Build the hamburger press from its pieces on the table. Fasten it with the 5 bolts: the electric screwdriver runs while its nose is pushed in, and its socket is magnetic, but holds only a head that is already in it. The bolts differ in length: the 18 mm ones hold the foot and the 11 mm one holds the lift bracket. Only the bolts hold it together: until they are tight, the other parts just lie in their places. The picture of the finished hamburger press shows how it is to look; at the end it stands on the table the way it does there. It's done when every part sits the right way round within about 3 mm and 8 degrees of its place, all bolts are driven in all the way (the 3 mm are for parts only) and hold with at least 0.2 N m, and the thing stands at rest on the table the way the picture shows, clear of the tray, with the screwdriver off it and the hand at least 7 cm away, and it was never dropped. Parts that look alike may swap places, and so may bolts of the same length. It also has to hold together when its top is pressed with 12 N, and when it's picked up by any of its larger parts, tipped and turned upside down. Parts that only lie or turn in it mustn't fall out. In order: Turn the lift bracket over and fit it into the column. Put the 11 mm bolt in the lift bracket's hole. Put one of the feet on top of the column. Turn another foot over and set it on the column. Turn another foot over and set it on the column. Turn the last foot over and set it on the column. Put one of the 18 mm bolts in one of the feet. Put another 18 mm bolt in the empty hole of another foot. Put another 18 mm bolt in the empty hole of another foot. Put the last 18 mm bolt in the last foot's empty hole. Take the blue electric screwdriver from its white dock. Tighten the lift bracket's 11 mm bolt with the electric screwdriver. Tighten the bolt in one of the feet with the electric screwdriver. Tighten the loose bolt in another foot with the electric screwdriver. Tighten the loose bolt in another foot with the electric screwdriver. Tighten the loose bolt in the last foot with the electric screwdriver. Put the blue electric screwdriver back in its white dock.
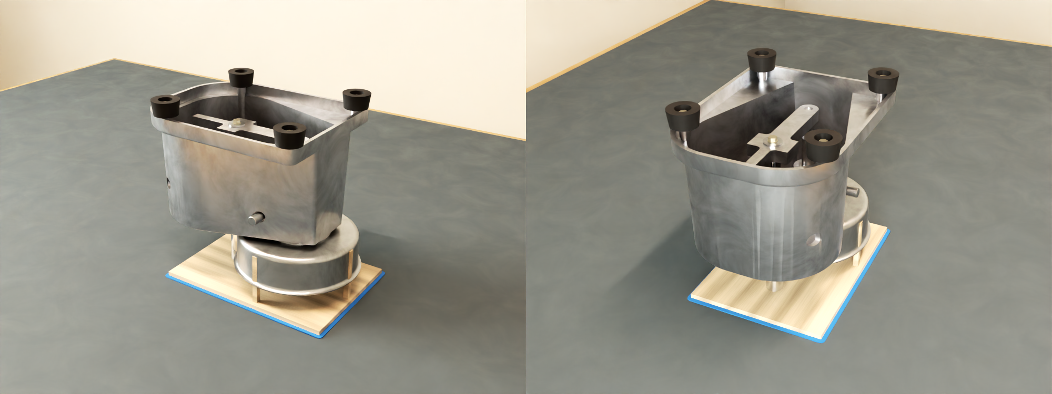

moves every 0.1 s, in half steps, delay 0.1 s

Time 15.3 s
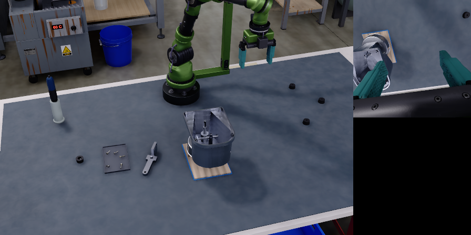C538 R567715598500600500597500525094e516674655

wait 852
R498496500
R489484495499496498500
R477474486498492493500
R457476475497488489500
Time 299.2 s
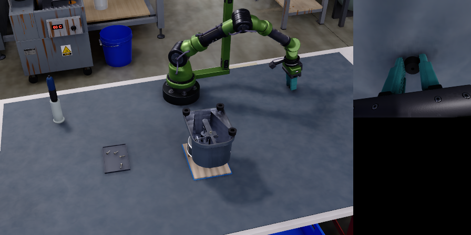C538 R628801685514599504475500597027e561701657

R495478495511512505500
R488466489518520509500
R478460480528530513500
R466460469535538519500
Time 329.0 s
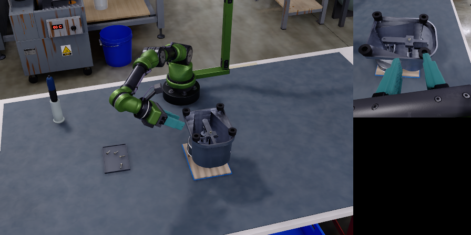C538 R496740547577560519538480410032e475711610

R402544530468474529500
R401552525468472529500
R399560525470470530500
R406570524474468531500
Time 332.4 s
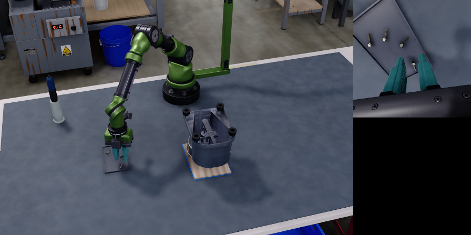C538 R443795562500600500599500485024e469697623

R500522498500490500500
R500516500
R500510500
R500508500
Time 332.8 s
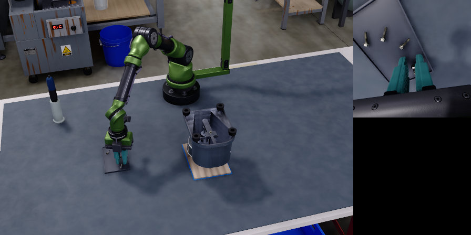C538 R443799561500600500600500491016e468699622

R500506500
R500506500
hold
R500502500500498500484
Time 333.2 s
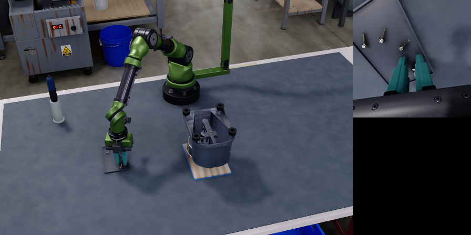C538 R443800561500600500600500490016e468700621

R500500500
hold
hold
hold
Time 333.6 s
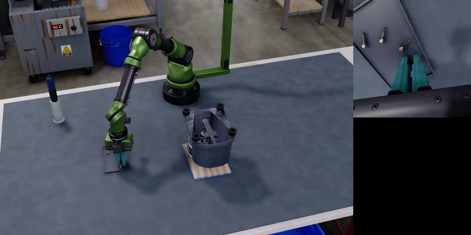C538 R443800561500600500600500491008e468700621

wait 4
Re514498493
hold
hold
hold
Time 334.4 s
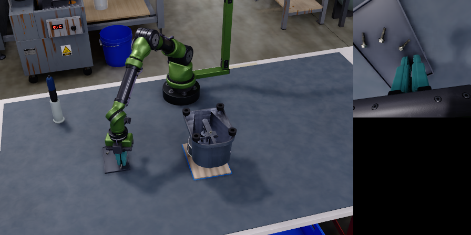C538 R443800561500600500600500491008e470700620

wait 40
R500496500500502500500
R500482500500504498500
R502462500502508492500
R506440501505518481500
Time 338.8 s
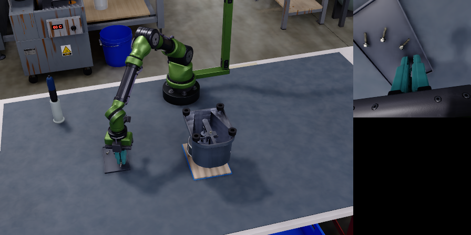C538 R443797561502600500599498489008e470699621

R512422503508530469500
R521406505511538462500
R535398507516540459500
R549400512521540456500
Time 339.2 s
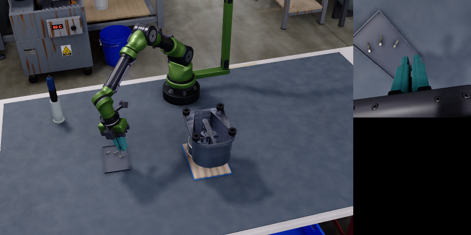C538 R446779562525597504591478466008e467697624

R560406517524540454500
R570410517527540455500
R577414515533538457500
R581420514536534455500
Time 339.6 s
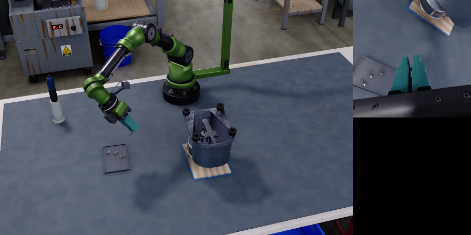C538 R460759566557582508566461435008e466696626

R587426515538532456500
R590434520542528457500
R593442523543526457500
R599452526545522458500
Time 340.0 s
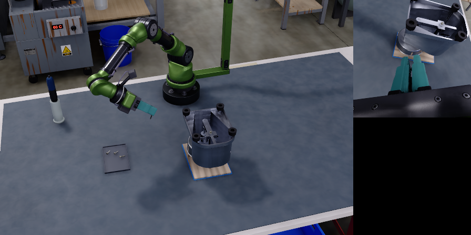C538 R478743569582556512536467413008e468693628

R600464529547518460500
R597480526544514463500
R584498520538510470500
R556518516528506478500
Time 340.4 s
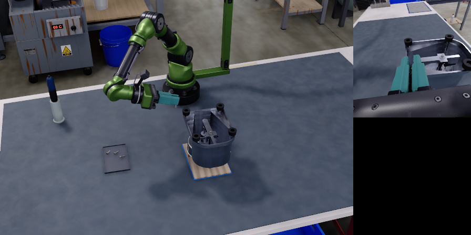C538 R499736575596526514517491402008e474688630

R526528511520502484500
R509526504
R503516503502500499500
hold
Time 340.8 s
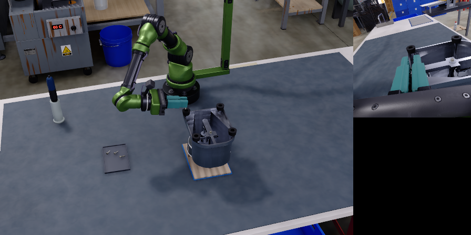C538 R505741577598515515515502401008e476690628

R500502500
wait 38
R500502500
R502506500
R502510500
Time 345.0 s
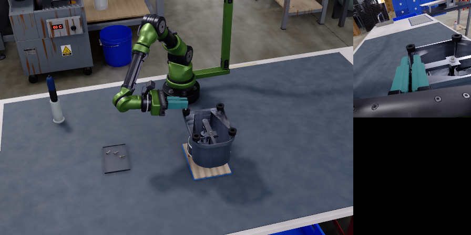C538 R505742577598515515515502401008e476690627

R502510500
R502508500
R500506500
R500506500
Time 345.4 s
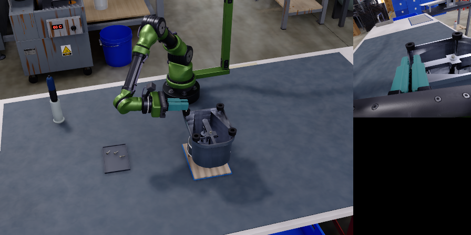C538 R506744577598515515515502401008e476690627

R500506500
R500504500
R500506500
R500504500
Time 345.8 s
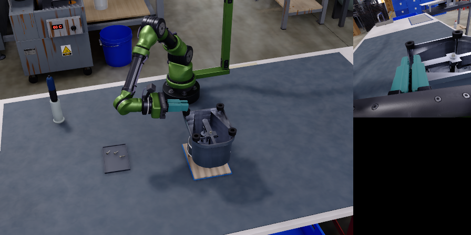C538 R505745577598515515515502401008e476691626

hold
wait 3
Re488500505
hold
R500502500
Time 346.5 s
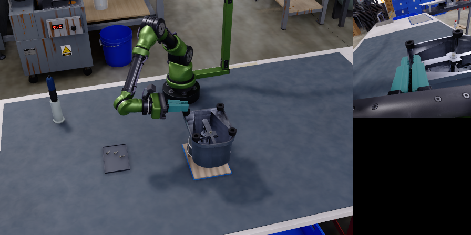C538 R506745577598515515515502401008e475691626

R500504500
R500504500
R500504500
R500504500500500500520
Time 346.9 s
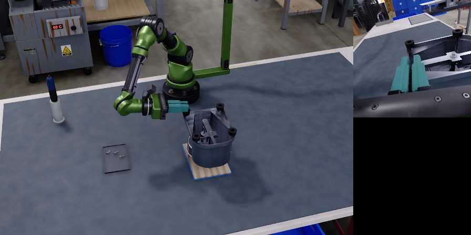C538 R506746577598515515515502401008e474691626

hold
hold
hold
hold
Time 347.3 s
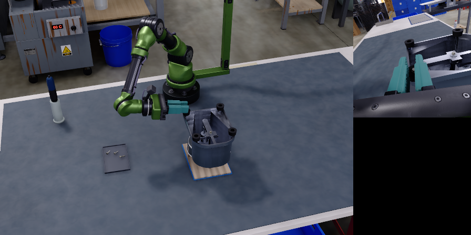C538 R506746577598515515515502401022e474692626

hold
hold
hold
hold
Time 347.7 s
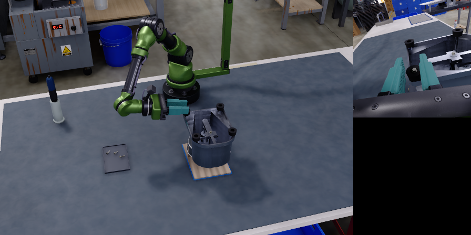C538 R506746577598515515515502401028e474692626

hold
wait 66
R500490500
R500474500503502503500
R488464499514504512500
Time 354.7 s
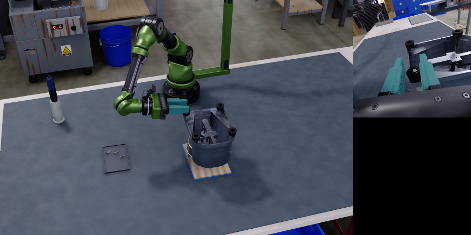C538 R506745577598515515515502401028e474691627

R467462498527506523500
R445474497538510532500
R427490496544516538500
R417506494548520541500
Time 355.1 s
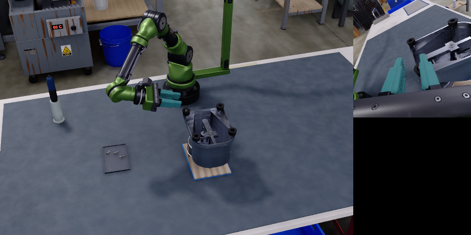C538 R497738577594531514506526404028e476687630

R415516494547522542496
R417526492545526542500
R420534491543530542500
R422538491541534541506
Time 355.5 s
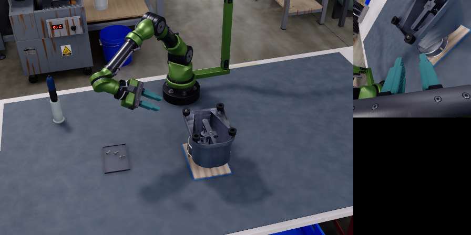C538 R478742575583554512476555420024e475689629

R421542493538536540500
R423546496535540542500
R426548498533542541500
R431554497531544541500
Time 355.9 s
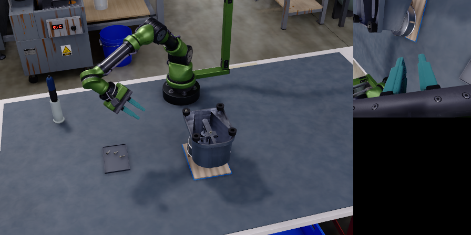C538 R461752574566575509438561450024e476693623

R433560496527548540500
R436564493523550539500e520518476
R438566491521550540500
R442570492517552539500
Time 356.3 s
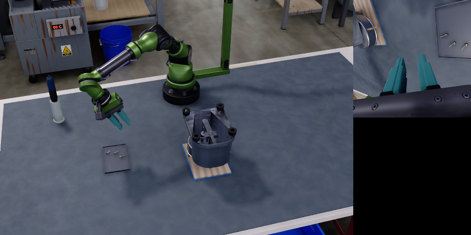C538 R447765573544589506411545489024e480697618

R450574494513554538500
R460578496509556537500
R467582498507556537500
R476576498503550532500
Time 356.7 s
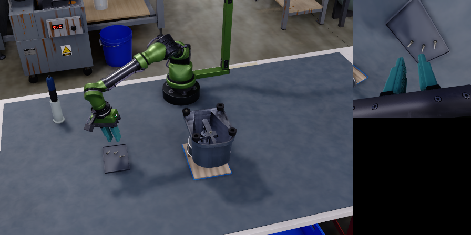C538 R436781571519598503407518531024e487703611

R486564499500542527500
R494548501499532520500
R500534502499522512500
R500518502501512506500
